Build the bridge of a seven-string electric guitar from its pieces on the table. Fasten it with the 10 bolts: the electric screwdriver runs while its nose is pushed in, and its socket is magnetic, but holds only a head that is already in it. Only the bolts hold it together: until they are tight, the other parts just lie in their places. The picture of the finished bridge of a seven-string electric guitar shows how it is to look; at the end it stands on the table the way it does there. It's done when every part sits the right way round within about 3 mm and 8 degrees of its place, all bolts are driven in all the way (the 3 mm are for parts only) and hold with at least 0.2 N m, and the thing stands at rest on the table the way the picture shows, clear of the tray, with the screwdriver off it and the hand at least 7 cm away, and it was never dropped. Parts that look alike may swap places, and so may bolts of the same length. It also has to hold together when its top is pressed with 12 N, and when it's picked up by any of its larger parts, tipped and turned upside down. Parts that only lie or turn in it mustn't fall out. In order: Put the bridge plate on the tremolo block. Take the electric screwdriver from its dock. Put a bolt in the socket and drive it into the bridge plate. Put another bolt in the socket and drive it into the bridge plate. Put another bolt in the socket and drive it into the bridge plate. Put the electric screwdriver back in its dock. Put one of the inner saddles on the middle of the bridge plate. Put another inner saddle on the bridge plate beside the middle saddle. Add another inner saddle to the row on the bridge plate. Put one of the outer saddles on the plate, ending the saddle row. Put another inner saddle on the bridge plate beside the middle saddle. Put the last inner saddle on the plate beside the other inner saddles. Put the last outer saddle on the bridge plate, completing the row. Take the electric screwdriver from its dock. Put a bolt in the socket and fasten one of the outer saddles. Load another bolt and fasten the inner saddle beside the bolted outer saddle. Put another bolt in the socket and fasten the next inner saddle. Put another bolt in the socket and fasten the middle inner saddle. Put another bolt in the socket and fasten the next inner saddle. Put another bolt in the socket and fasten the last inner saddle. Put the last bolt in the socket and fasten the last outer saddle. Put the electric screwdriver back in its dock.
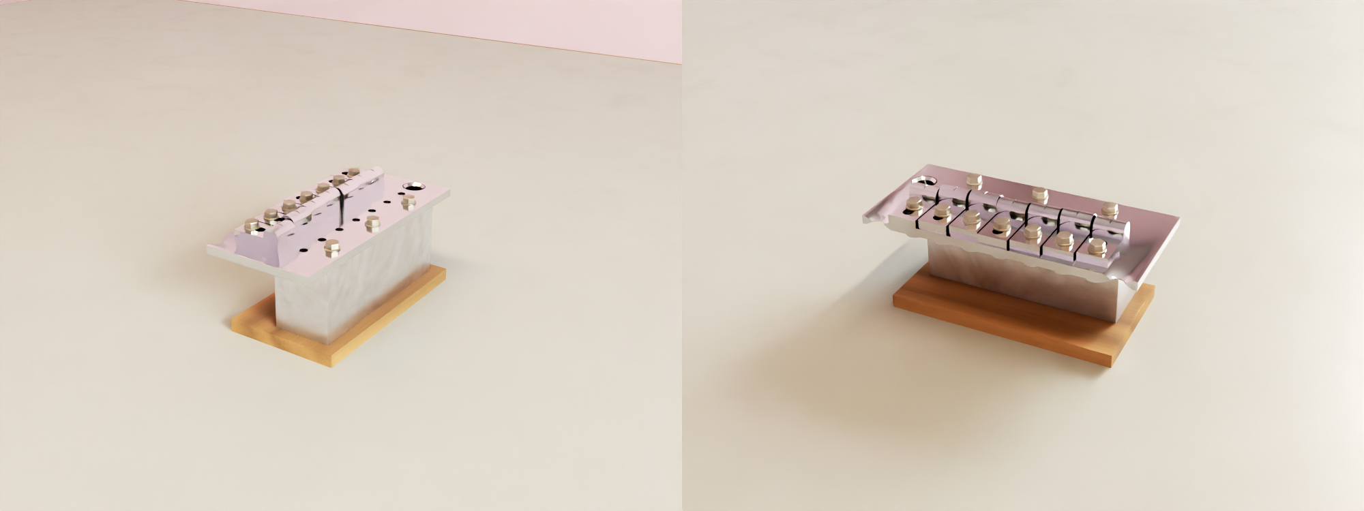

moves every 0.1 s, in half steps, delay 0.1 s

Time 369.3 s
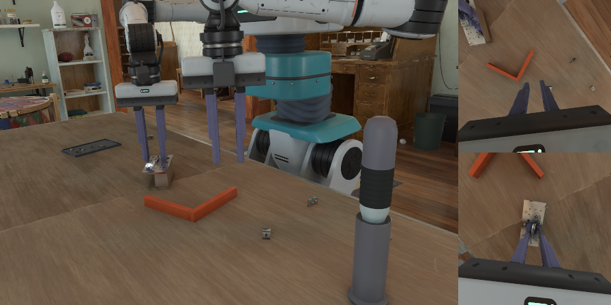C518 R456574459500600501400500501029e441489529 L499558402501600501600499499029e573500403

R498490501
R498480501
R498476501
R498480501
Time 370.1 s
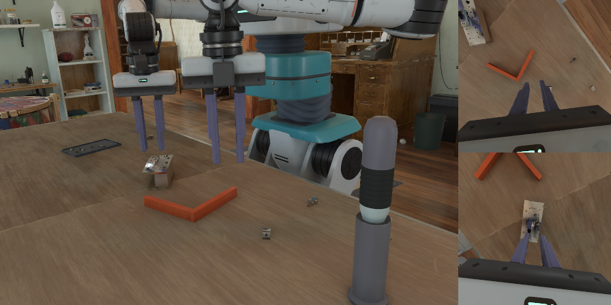C518 R456568459500600501400500501029e440486530 L499558401501600501600499499029e573500403

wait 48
R500498500 L506500501498498501506
R500494500 L515502504496494498500
R499488503 L530504509492488496505
R495482511 L543510514489482495500
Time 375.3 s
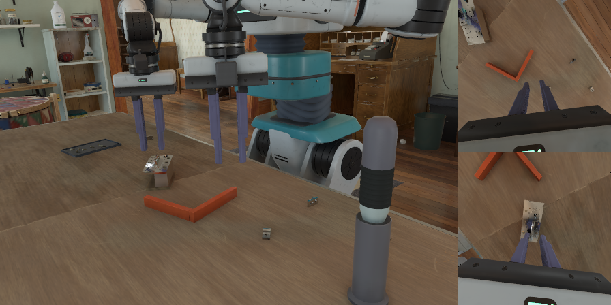C518 R456567460500600501400500501029e440485531 L501558402502600499600498502030e575499403

R489478519 L558516518486476493500
R481476530 L576520523479470490500
R470478542 L586528527476466490500
R460480556 L586538527474464491500
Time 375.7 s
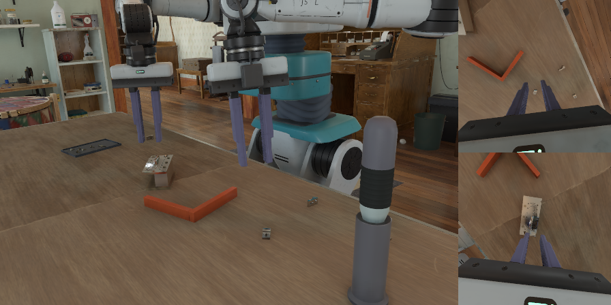C518 R452562465500600501400500501029e436482537 L515562407509599486597495522034e585500404

R454486567 L578548522476464492504
R452490576500500500500 L566552518477468494500
R451492581 L552550516479474495500
R448494584 L538544510485480496500
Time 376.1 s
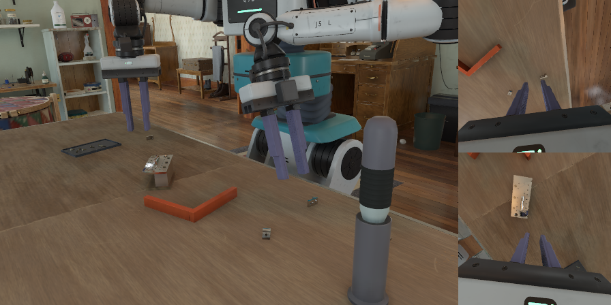C518 R442559480500600500400500501029e428479555 L531573411519594471588497547037e589503406

R448494581499500498500 L523532506492488498497
R452494576 L512520504496494501500
R460496566e493492565 L505510504497498499500
R467498551
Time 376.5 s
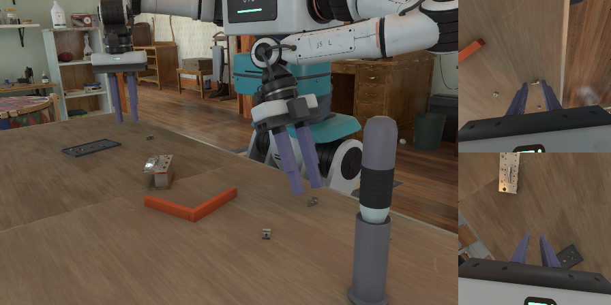C518 R431558497500600499400500501029e425478573 L536579413522592467584499554035e589506406

R474498537
R481498525
R488500515
hold
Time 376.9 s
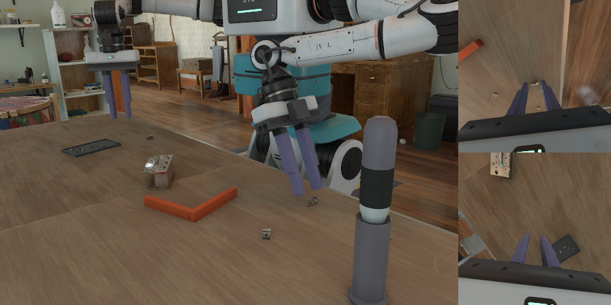C518 R426558505501600499400501500029e424478579 L536579413522592467584499554035e589506406

R500500500
hold
hold
hold
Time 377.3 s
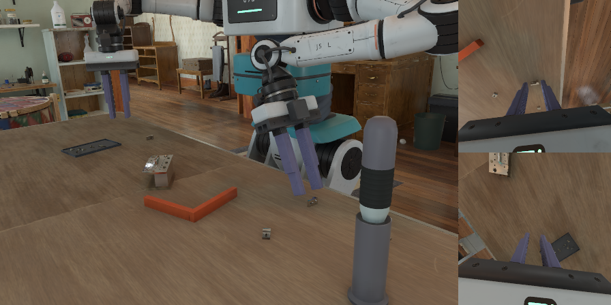C518 R426558505500600500400500501029e424478579 L536579413522592467584499554035e589506406

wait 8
L500504500
L502508499
L502514499e497498499
L500520500500498500500
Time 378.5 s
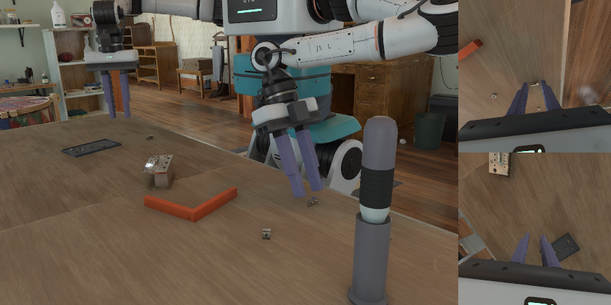C518 R426558505500600500400500501029e424478579 L536580413523592467584499554035e589506406

L500520500
L502514499
L501506502
hold
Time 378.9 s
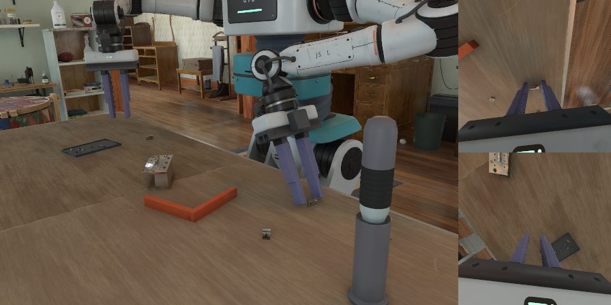C518 R426558505500600500400500501029e424478579 L536584413523592467584499555035e588507406

L500500500
L500500500500500500465
hold
L500500500
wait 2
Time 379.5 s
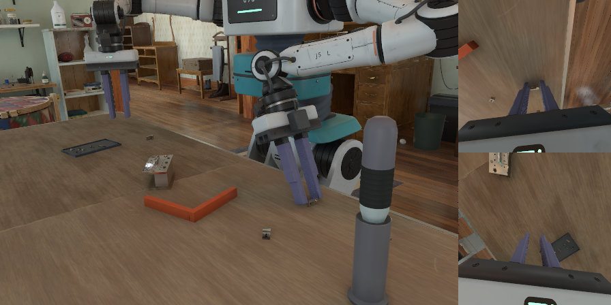C518 R426558505500600500400500501029e425478579 L536584413523592467584499555023e588507406

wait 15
L500496500
L498492501503500501500
L493482504507502500500
L488474508513504501500
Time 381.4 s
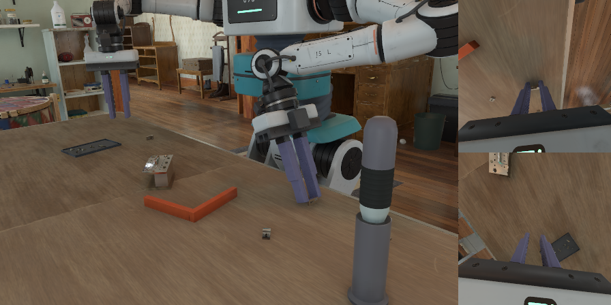C518 R426558505500600500400500501029e424478579 L536583413523592468584499555023e588506406

L483464514521504503500
L475456520528506503500
L465454526537510504500
L457456536543512507500
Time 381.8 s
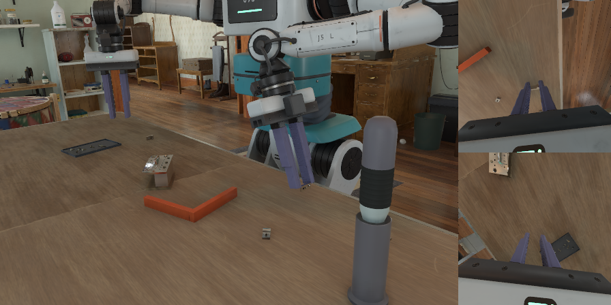C518 R426558505500600500400500501029e425478579 L531574417520597484586491550023e589502405

L449466542547512509500
L443476544548512511500
L438486547547512512500
L435492551546512515500
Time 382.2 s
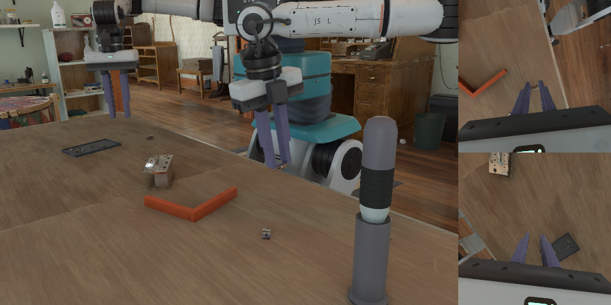C518 R426558505500600500400500501029e425478579 L521567424514598513591482538023e586502405

L437498553546512517500e470516499
L438502551545512520500
L442508546545510520500
L445516544545508520500
